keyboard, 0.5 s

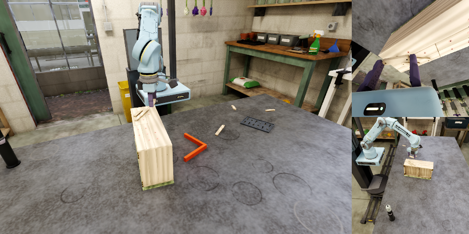R -100 297 660, 0 100 0, -8 0 -100, 60. Base. Camera 521, -1 48 88, 100 2 0

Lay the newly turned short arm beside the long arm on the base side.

> a31 f16 s35 e14 x2
